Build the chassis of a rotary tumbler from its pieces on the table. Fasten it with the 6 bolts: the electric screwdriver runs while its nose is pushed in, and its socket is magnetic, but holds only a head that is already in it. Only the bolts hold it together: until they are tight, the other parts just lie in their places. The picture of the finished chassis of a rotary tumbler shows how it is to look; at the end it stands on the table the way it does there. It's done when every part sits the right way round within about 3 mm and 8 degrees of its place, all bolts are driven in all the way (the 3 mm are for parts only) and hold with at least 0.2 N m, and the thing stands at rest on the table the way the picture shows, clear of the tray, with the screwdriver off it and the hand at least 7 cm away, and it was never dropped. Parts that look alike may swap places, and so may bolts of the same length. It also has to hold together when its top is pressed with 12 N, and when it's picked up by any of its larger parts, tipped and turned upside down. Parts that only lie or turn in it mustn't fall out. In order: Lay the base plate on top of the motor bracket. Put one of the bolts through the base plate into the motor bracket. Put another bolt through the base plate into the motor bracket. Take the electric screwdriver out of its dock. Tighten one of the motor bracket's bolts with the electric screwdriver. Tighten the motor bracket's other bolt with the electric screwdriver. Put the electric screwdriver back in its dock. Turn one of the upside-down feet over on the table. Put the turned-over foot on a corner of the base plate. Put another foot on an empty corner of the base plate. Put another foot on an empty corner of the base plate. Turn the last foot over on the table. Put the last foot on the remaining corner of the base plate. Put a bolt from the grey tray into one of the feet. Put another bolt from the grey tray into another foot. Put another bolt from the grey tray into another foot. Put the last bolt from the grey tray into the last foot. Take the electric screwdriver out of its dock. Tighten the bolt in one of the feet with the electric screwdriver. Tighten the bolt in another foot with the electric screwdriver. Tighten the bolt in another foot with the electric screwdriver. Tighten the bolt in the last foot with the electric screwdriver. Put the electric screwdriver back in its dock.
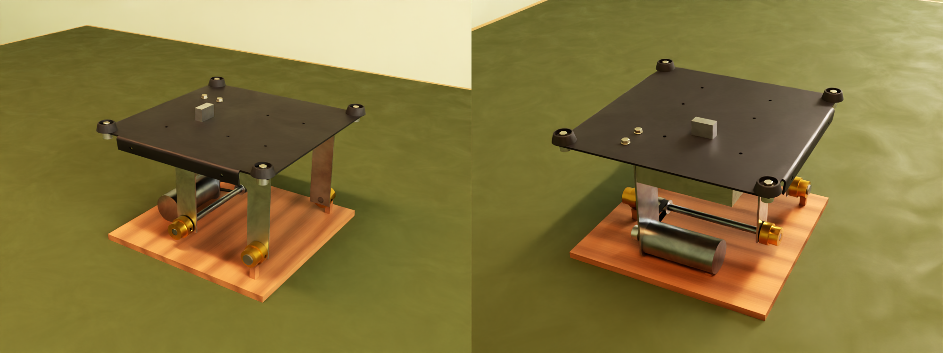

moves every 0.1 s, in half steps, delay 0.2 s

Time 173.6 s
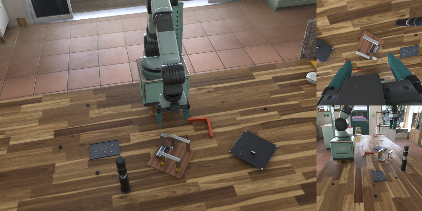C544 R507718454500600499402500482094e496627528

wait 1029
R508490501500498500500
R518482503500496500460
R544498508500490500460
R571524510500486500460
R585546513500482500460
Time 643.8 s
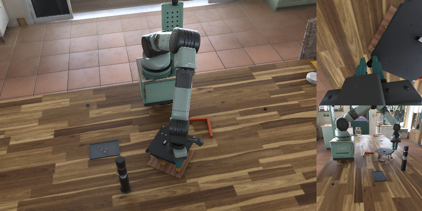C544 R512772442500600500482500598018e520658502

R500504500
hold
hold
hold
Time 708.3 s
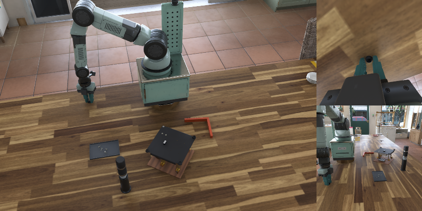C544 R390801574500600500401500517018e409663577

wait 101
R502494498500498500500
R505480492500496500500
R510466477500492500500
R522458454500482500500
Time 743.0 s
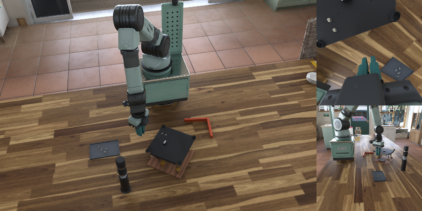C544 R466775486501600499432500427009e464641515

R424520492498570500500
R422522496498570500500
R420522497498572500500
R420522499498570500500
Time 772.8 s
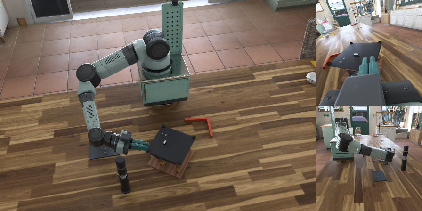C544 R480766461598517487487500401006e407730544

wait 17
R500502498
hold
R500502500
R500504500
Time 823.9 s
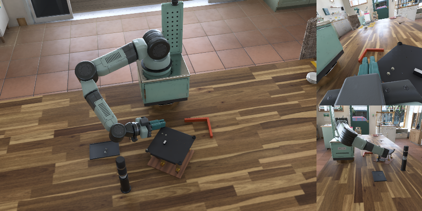C544 R499767498591515538539500408006e408721537

R500500500
hold
hold
Re501482490
hold
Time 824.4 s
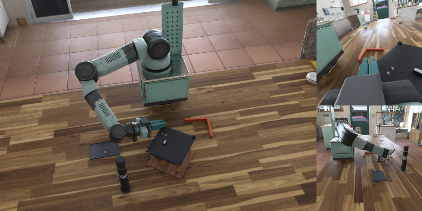C544 R499768498591515538539500408006e408721537

R500500500
hold
hold
R500502500500500500517
hold
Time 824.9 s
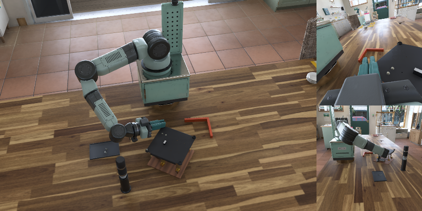C544 R499768498591515538539500408006e408719536

hold
hold
hold
hold
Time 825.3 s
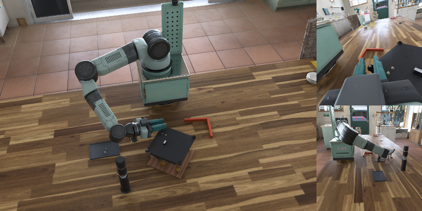C544 R499768498591515538539500408023e408719535

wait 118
R500498500
R500484500
R496468498498502500487
R477470486495520508500
R452484472495540518500
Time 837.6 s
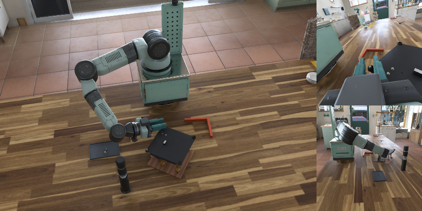C544 R499765498591516538539500408023e407716536

R431506460496554524500
R421526455498560528500
R415536457500564530500
R411538460501564530500
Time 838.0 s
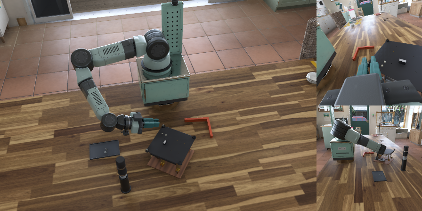C544 R488764491595530508508500400010e401706553

R404538466508564529500
R398538471510566527500
R397538479514564527500
R393538485518566526500
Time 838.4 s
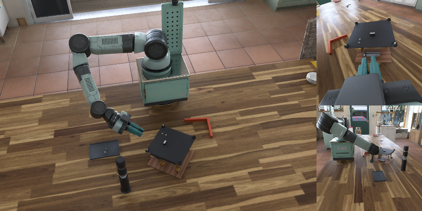C544 R467772483580550466461500408010e399696568

R390538491520564524500
R386540497520564522500
R396542499521560516500
R409546503521552512500
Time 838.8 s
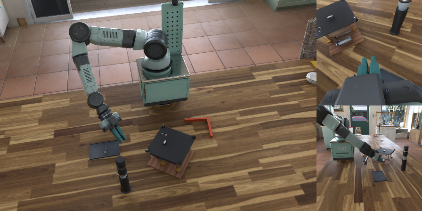C544 R443781480546568443422500438010e401684571

R440544503515534509500
R472538500508516505500
R492524499504506502500
R498510500
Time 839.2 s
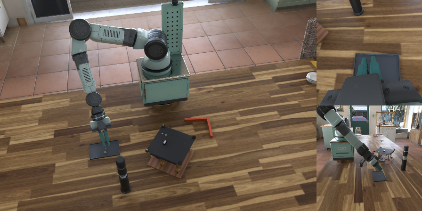C544 R427790481521578441406499466010e402681565

R502502500500500500500
hold
hold
hold
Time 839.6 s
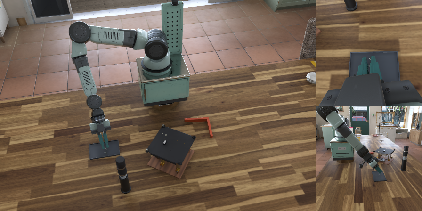C544 R426793481519579441406499467010e402682564

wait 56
R500504500
R502508498
R502510498500498498500
R502512498
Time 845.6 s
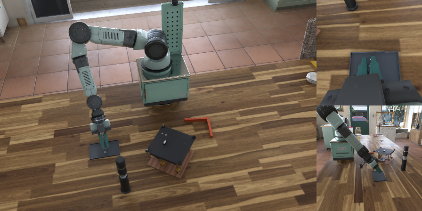C544 R426793481520579441406499467010e402683564

R502512498500498500500
R502510498
R500510500500498500500
R500512500
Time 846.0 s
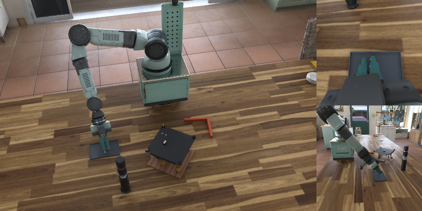C544 R427796480521579442406500466010e401685563

R500512500
R500510500
R500506500
R500504500
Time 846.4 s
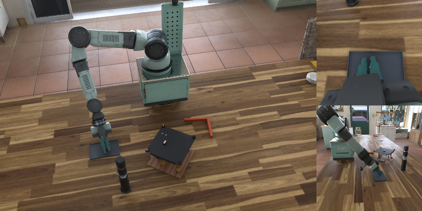C544 R427798480522579442406500465010e401688563

hold
R500500500
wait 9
R500492500
R500476500
R500468500
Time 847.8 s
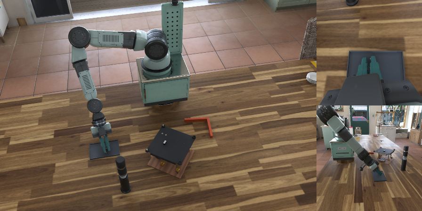C544 R427798480521579442406500465010e401687563

R502466500
R502476500
R500488500
hold
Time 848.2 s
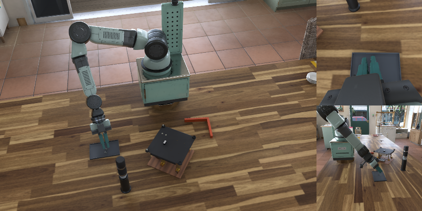C544 R427791480521579442406500465010e403681564

hold
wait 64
R500502500500500502500
R500506500
R500510500
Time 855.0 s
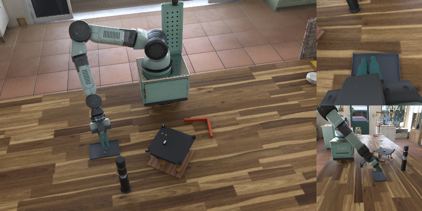C544 R427791480521579442406500465010e403681564

R500512500
R500512502500502500500
R500512502
R500512500
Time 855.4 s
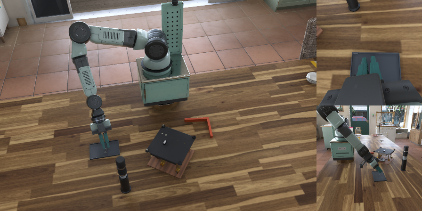C544 R427793480521579442406499465010e402683563

R500510500
R500510500
R498512500500502500500
R498512500
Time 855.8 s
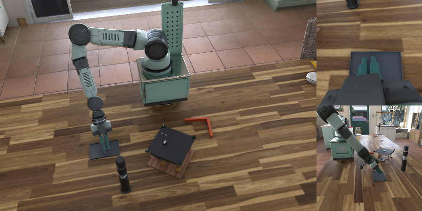C544 R427795481520579442406499466010e402685563

R500510500
R500510500
R500508500
hold
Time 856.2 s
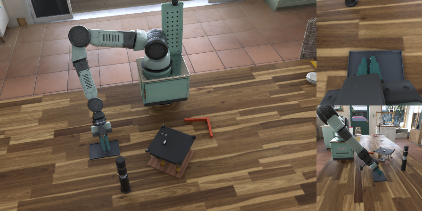C544 R427798481520579442406499467010e401687563

R500500500
hold
hold
hold
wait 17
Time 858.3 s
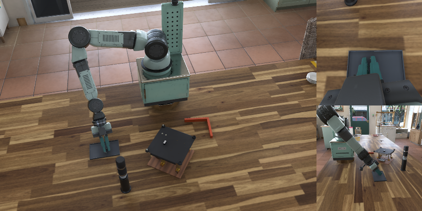C544 R427798481520579442406499467010e401687563

hold
hold
hold
R500500502
R500502502
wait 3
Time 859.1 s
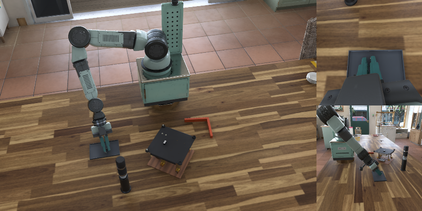C544 R427798481520579442406499467010e401687563

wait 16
R498502500500500500490
hold
hold
R500502500
hold
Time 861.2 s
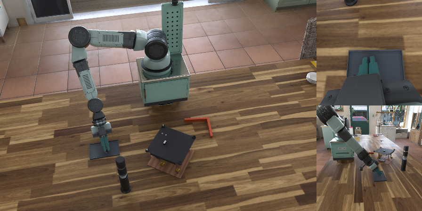C544 R427798481520578441406499467006e401688564

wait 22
R502498500504500500500
R504492500512500503500
R508490503523500508500
R510498503537498513500
R510504503545500516500
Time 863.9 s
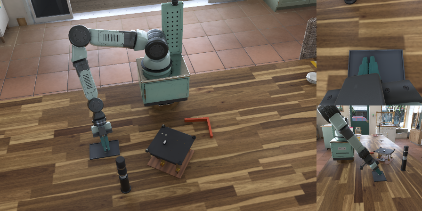C544 R428797481518584449406500467006e405679554

R510504503547500518500
R512502503547500518500
R508504501541500515500
R506510500529500512500
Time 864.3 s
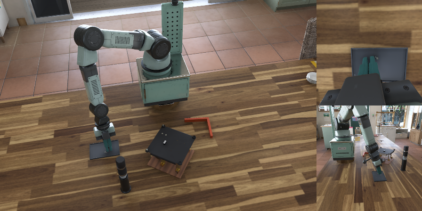C544 R430798482508598480406500466006e429663520

R504514500517500507500
R502510500
hold
R500502500502500500500
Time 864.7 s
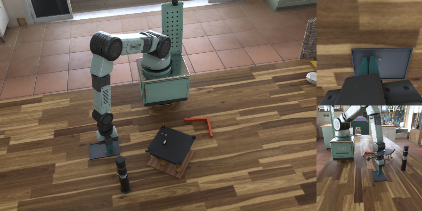C544 R431800482502600494406500466006e444664507

hold
R502502500500500500500
R500502502
hold
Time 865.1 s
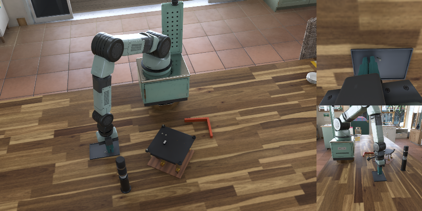C544 R431800482502600495406500466006e444664507

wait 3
R500502500500500500514
R500502500500500500504
hold
hold
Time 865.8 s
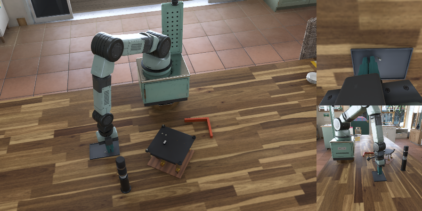C544 R431800482501600495406500466010e444664507

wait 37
R502500502500494500500
R502500502500482500500
R502500502500474500500
R502500504500474500500
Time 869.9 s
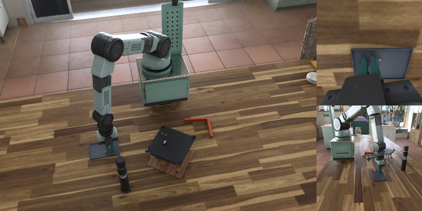C544 R431800483502600495407500463010e444664507

R502500504500480500500
hold
hold
hold
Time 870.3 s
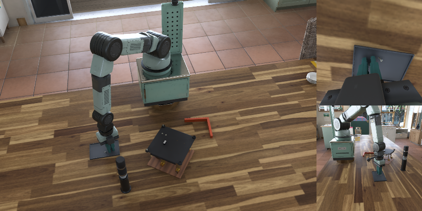C544 R431800483502600495415500448010e443664508

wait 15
R500500500500500500490
hold
hold
hold
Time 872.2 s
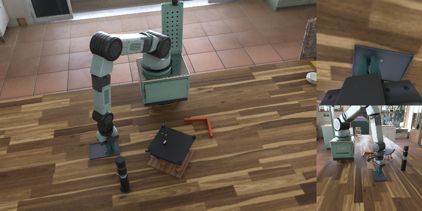C544 R431800483502600495415500448006e443664508

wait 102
R502488498498502498500
R508472495498504498500
R524456480492514495500
R545444462487528493500
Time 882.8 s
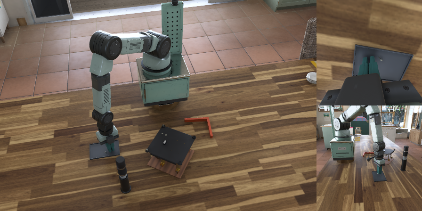C544 R432798483503600495414500449006e443662509

R560438451481538492500
R569440444479544492500
R569442442476546494500
R569444442474546496500
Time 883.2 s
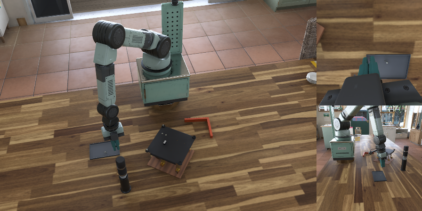C544 R444785473505598480403500474006e448651514

R573446442472548498500
R573450444474548500500
R577452444474550504500
R578456450473550506500
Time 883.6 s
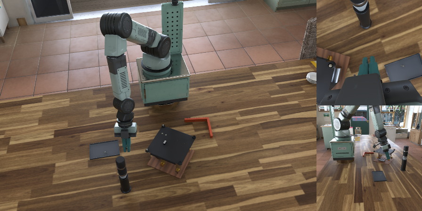C544 R460773460495592461401500511006e458644515

R584458455473552510500
R584462461475550512500
R583466465475550514500
R587468467477550516500
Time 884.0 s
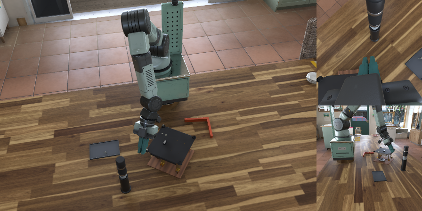C544 R477763450472582450412499547006e481641510

R591472473478552518500e601534472
R590476479482550519500
R592480482484550521500
R584486485486546521500
